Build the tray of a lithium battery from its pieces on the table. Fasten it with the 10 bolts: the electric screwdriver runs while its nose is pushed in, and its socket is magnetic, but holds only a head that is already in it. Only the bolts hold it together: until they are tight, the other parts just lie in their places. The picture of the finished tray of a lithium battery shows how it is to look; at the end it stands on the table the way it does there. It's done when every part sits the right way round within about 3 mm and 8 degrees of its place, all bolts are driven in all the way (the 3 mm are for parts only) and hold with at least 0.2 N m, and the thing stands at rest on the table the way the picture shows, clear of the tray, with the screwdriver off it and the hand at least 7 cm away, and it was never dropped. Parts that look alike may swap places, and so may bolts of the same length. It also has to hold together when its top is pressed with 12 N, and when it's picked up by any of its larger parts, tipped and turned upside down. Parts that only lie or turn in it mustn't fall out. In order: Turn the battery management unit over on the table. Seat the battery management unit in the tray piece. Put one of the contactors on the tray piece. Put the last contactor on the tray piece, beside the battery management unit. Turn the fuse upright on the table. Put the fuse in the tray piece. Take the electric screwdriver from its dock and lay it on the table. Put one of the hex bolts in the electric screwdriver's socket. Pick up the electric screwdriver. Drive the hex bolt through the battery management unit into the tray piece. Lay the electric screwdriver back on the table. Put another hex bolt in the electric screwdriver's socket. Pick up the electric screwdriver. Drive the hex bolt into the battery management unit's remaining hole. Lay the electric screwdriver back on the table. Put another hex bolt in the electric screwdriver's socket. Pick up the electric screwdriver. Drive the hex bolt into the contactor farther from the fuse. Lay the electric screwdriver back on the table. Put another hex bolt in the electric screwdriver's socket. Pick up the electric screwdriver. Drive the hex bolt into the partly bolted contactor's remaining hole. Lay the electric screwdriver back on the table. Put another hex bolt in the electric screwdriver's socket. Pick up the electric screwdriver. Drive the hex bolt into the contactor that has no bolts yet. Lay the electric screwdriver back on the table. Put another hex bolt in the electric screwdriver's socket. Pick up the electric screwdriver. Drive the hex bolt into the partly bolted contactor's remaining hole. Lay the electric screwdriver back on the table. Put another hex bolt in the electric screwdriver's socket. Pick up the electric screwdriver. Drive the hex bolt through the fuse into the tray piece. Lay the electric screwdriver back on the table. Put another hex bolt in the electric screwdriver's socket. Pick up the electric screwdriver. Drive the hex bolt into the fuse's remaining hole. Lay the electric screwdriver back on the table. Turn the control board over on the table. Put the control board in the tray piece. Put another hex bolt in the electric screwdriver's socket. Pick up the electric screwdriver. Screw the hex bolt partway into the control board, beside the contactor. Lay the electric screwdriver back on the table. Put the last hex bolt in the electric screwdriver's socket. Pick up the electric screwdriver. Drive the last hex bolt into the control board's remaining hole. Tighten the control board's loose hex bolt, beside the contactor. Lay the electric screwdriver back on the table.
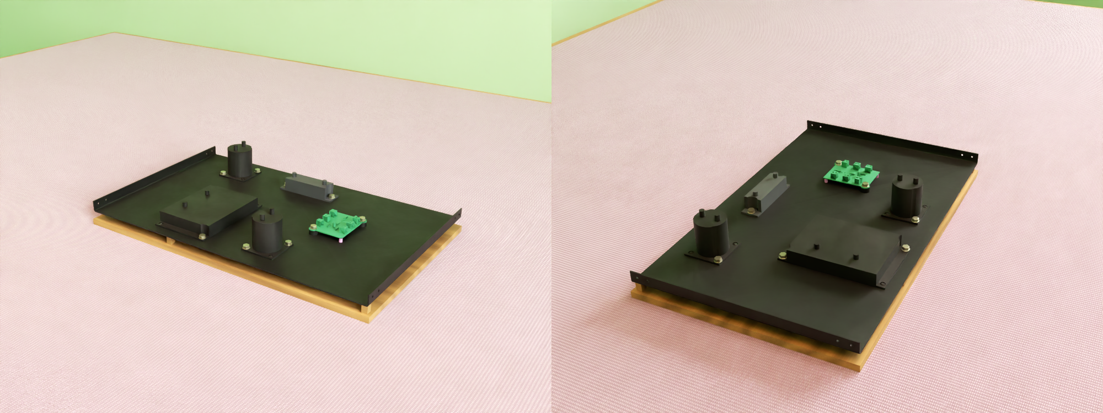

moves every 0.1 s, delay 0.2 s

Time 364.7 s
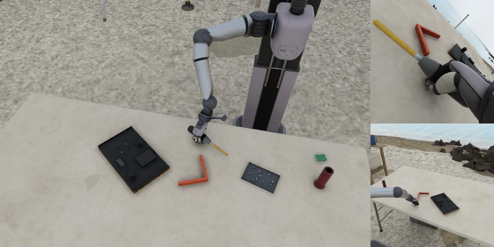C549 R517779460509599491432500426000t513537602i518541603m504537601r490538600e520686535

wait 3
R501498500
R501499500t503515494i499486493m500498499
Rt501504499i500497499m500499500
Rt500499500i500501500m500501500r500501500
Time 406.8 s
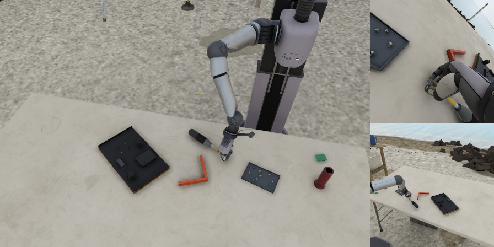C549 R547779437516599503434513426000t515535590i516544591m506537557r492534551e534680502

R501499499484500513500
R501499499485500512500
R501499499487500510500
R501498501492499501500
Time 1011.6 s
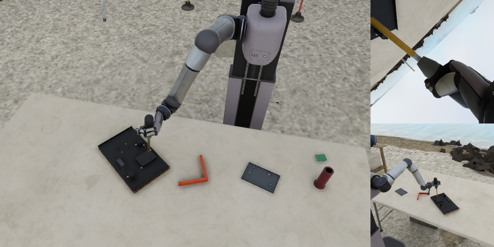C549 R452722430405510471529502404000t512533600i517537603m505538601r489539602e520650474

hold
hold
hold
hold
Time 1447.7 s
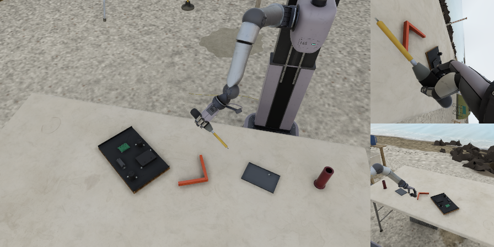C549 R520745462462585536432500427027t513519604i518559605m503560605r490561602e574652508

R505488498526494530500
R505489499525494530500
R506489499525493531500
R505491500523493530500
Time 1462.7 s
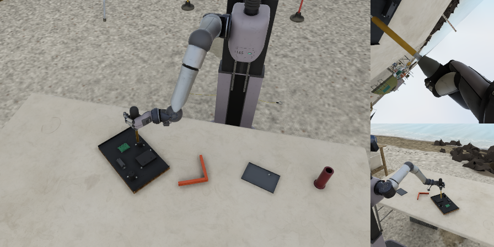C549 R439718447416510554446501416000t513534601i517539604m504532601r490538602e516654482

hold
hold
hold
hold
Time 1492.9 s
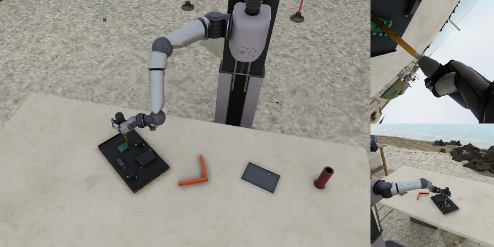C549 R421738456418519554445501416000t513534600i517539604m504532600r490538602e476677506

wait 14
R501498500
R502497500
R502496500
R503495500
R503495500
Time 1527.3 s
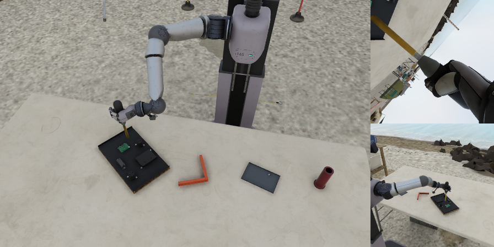C549 R423721457418521554445501416000t513534601i517539604m504531601r490538602e473667513

R561496504489502485500
R563496504489503484500
R561496502489503484500e499495505
R560496502489503484500
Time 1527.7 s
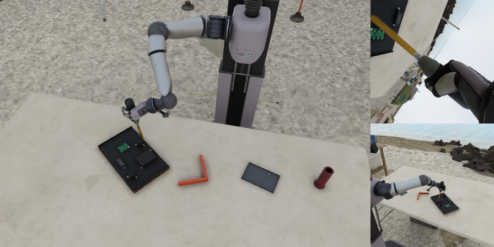C549 R441722458424539552444500417000t513534601i517539604m504531601r490538602e472664516

R561497503489503484500
R562498504489503484500
R562499504489503484500
R560500503488503484500e502501495
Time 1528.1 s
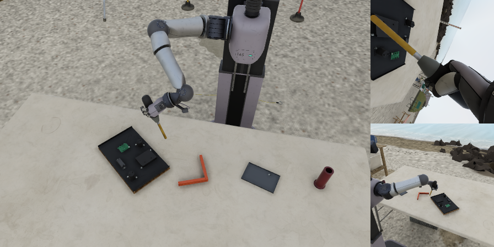C549 R462722458435559548441500419000t513534601i517539604m504531601r490538602e473662516

R559502503488503484500
R557506504487503482500
R555511504486503481500
R551519505485503480500
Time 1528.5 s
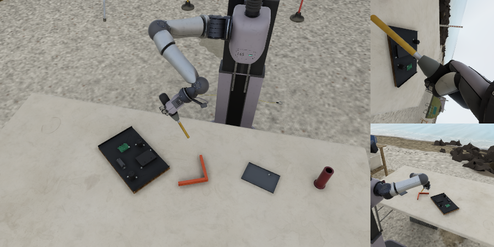C549 R480723459446574541439500421000t513534601i517539604m504531601r490538602e473662515

R547527504483503479500
R542535505482504477500
R539539505481504476500e492525507
R537542506480504476500
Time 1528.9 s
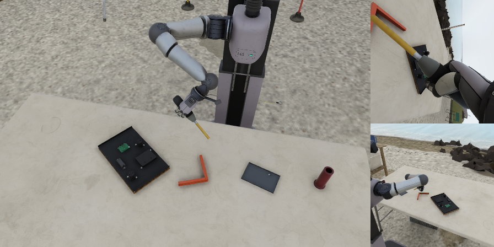C549 R498734460470592525436500423000t513534601i517539604m504531601r490538602e473666513

R536543507480503477500
R533544507482503479500
R529544507485502483500
R523543505488502487500
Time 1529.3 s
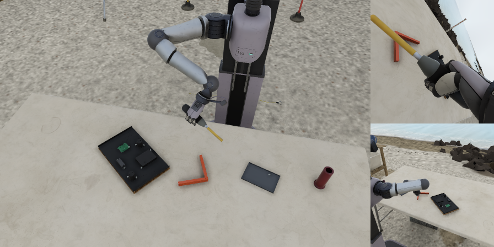C549 R511749461495600504433500426000t513534601i517539604m504531601r490538602e471675515

R516543504492501491500
R509542502e506525493
R505540501
R502532501
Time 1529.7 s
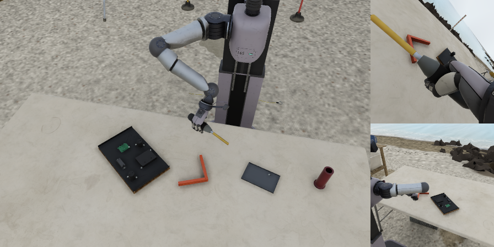C549 R517765462507599493431500428000t513534601i517539604m504531601r490538602e473684513

R502518501
hold
hold
hold
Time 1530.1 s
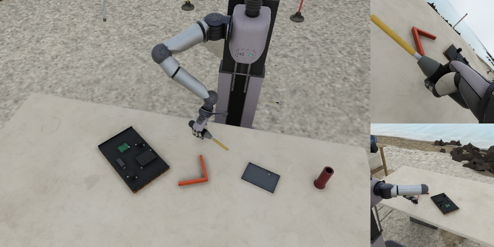C549 R518774462508599493431500428000t513534601i517539604m504531601r490538602e474689511

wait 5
R501500500
R501502501
R501504501
R501504501
R501504501
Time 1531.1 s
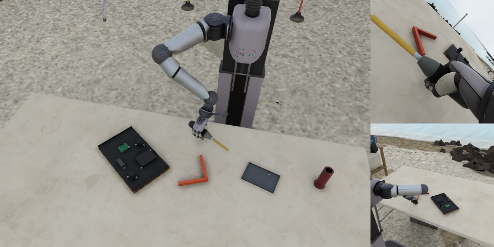C549 R518774462508599493431500428000t513534601i517539604m504531601r490538602e475689511

R501504501
R501505501
R501505501
R501504500
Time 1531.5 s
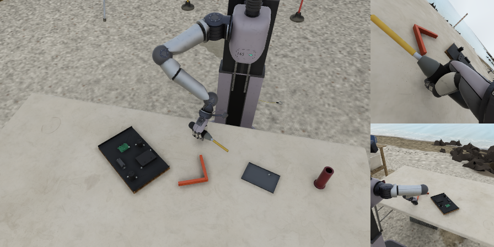C549 R518777463508599493431500427000t513534601i517539604m504531601r490538602e475690510

R501504499
R501504500
R501505500
R501498500t501517494r500499500
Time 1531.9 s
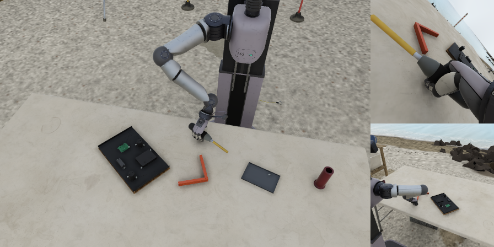C549 R518779462508599493431500428000t513534601i517539604m504531601r490538602e476691510

Rr500500501
hold
R501498501t502518493
hold
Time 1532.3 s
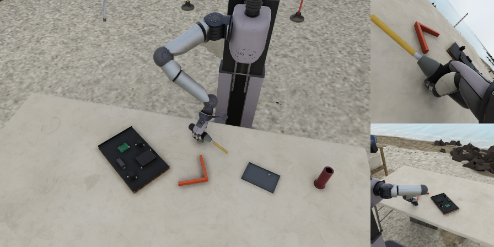C549 R518779462508599493431500427000t513534601i517539604m504531601r490537602e476691510

hold
Rr500500499
Rr500499499
R501500500t501509497i498486493m500499499
R501499500t500499500i500499500m500499500r500500501
Rt500498500i500501500m500502500r500502501
Rt499498500i500502499m500503500r500504501
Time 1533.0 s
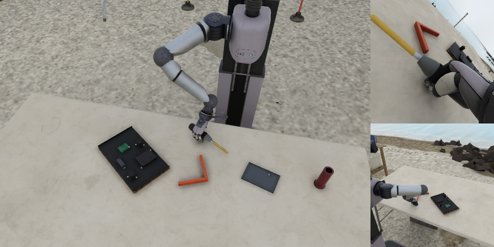C549 R518779463508599492431500427000t513533601i518540605m504531601r490536601e476691510

Rt499497500i500502499m500506501r500505500
Ri500502499
Rt499496501r500505501
Rt498497501i500501500r500504501
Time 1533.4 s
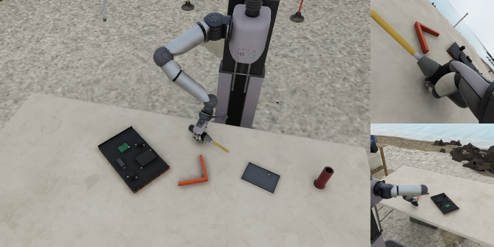C549 R518779462508599493431500428000t514530601i518543604m504534601r490540601e476691510

Rt498494502i500509501m500512502r499514501
Rt499492503i499511501m500515503r500515501
Rt500491503i499511501m500514503r500514500
Rt500493502i499508501m499509502r500512500
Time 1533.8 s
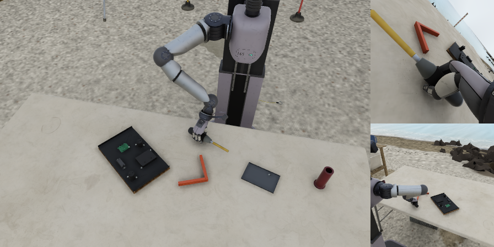C549 R518779462508599493431500428013t512522603i518551604m504545603r490550601e476691510

Rt500493501i500503501m499509502r500506500
Ri501499500m499509501r500500501
Rt501495500i501499500m499510501
Rt501497499
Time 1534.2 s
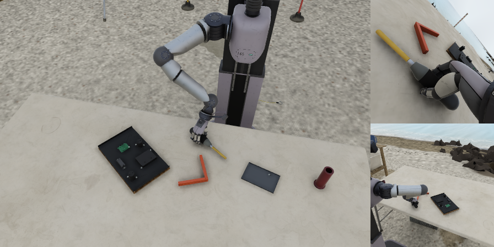C549 R518779463508599492431500428029t512514605i517557606m503554604r490560602e476691510

Rt501496499i500502500m499509501r499501500
Rt500505500m500505501
Ri500504500m500507501r500504500
Rt500507500r500503500
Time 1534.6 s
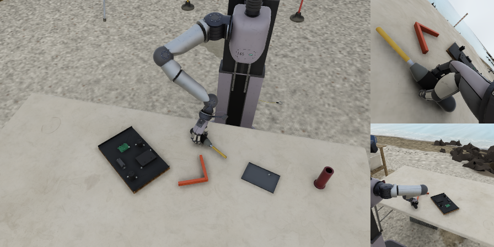C549 R518779463508599492431500428036t513511604i518558605m503560604r489558602e476691510

Rt500503500i500505500m501508501r500505500
Rm501508502
Rt500499500
hold
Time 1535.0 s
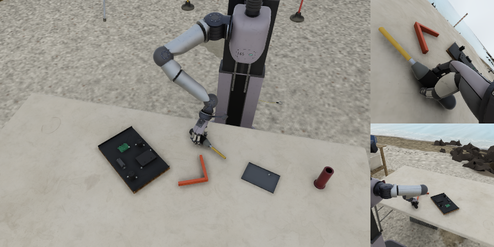C549 R518779463508599492431500428035t513516605i518563605m503564604r489563602e476691510

Rt500496500i500503500m500508501r500503500
Rm500508501
Rm500508501
hold
hold
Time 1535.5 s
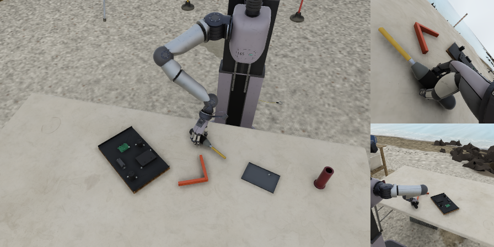C549 R518778463508599492431500428043t512512605i518566605m504569605r489567602e476691510

hold
Rm499504501
Rm499503501
hold
Rm500502501
hold
R500500500t500495500i500505500m500507501r500505500
R501497500501500500500m500508501
R501491500502500501500t500494500i500506500m500509501r500506500
R502484500503500503500t500494500i500506500m500509500r500506500
R503476500504500505500m500502499
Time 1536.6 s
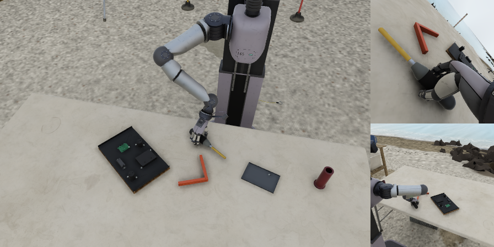C549 R518778463507599493431500428052t512508605i518570606m503575606r489571602e476690510

R503469501505500506500m500498499
R503467502506501507500
R502476503
R501488502
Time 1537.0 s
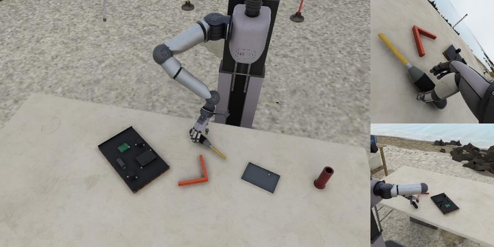C549 R518770463502600498431500428060t512503605i518575606m503577605r489576602e476685508

hold
hold
hold
hold
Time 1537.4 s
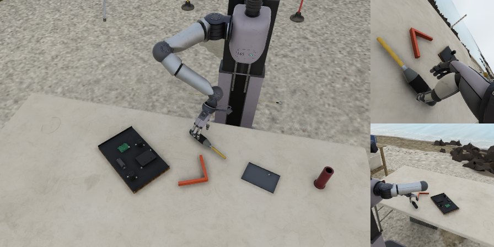C549 R518765463499600501430500428060t512503605i518575606m503576605r489576602e476683508

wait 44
B500503500
B500512500
B500525501
B500539501
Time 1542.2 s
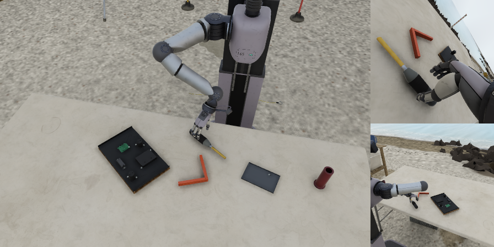C549 R519765463499600501430500428060t512503605i518575606m503576605r489576602e478683507

B500549501
B500556501
B500559502
B499559502
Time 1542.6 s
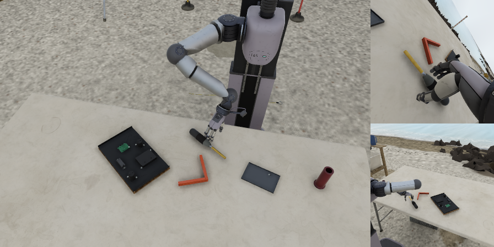C549 R537765459499600501431500428060t512503605i518575606m503576605r489576602e492683503

B499555501
B500547501
B500536501
B500523501
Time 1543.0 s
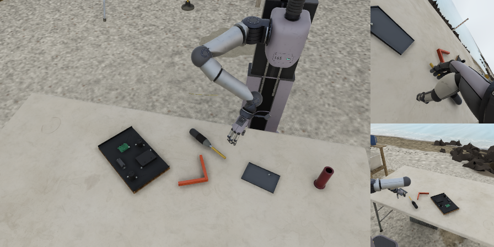C549 R565765453499600501431499428060t512503605i518575606m503576605r489576602e522683497

hold
hold
hold
hold
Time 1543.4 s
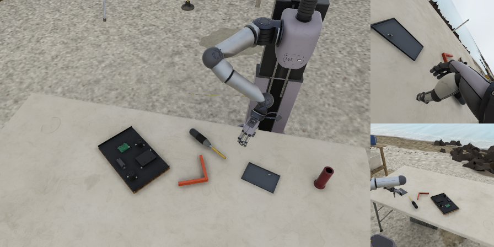C549 R570765452499600501431500427060t512503605i518575606m503576605r489576602e527683495

hold
hold
hold
hold
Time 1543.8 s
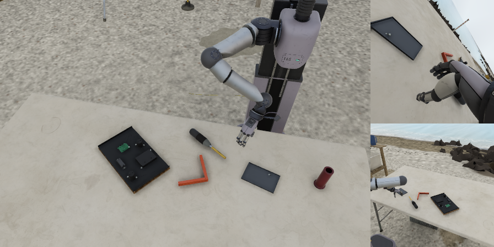C549 R570765452499600501431500427060t512503605i518575606m503576605r489576602e527683495

hold
hold
hold
hold
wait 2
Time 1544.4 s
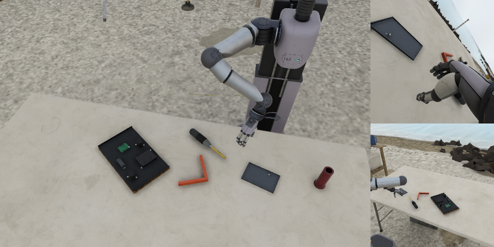C549 R570765452499600501431500427060t512503605i518575606m503576605r489576602e527683495

hold
Rt500498500i499503500m500493499r500498500
Rt500493500i497508500m500477490r501481495
Rt501489499i496511499m501463471r501465481
Rt501489498i496510498m502469465r502462462
Rm501484472r502477460
Rt500496499r502491475
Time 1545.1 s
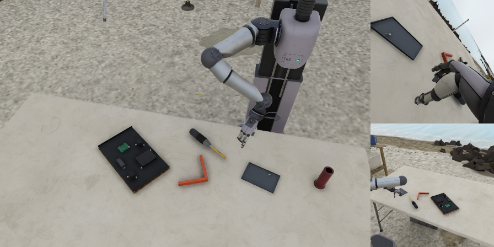C549 R570765452499600501431500427057t513494604i514587605m504541580r490542584e527683495

Rm500498494
Rm500500495r500500495
hold
R502500498500499500500t500506501i500494501
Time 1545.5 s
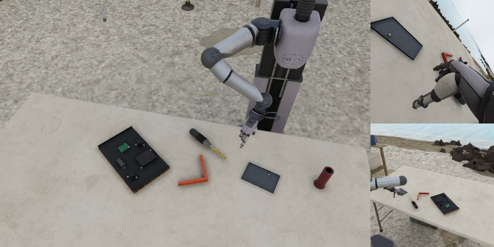C549 R570765452499600501431500427060t513490603i513589604m505536565r492533558e527683495

R509502484500491500500t500511499i499487496
R518505467500482500500t500514493i500484489
R525506453500475500500t500514488i500487487
R529505448500472500500t500510488i501490491
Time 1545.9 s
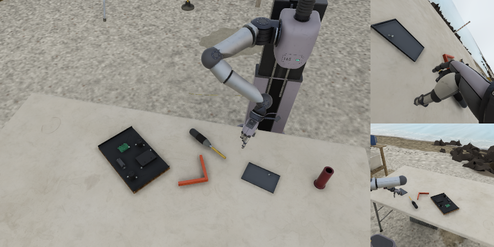C549 R572766447499600501438500422043t513500602i513575601m505537563r492534555e529683493

R531504447500471500500t501511492i501490496e523499476
R533503447499471500500t501510497i501490499
R533504446499471500500t501510499i501488500
R532505447499472500500t500510500i501488501
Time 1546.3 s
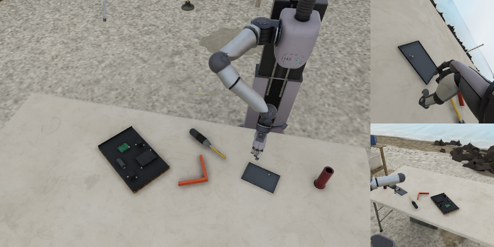C549 R581768428499600501467500406023t514514591i514562591m505537563r492534555e537682484

R523503461499479500500i501495500
R513501479i501495500
Rt501506499
Rt500498499i501494498m500500499
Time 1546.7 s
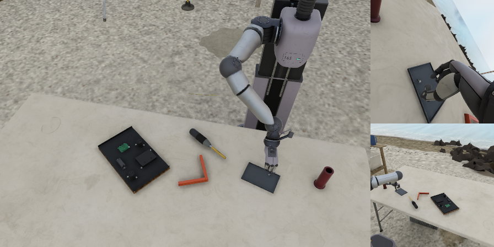C549 R590770414498600500493500400008t514524591i515553592m505537562r492534555e546682477

Rt501507496i502488494m500500497r500500498
Rt502514492i504483489
Rt502517491i503485490m500500497r500500497
Rt500497503i498509505m500500502r500500502
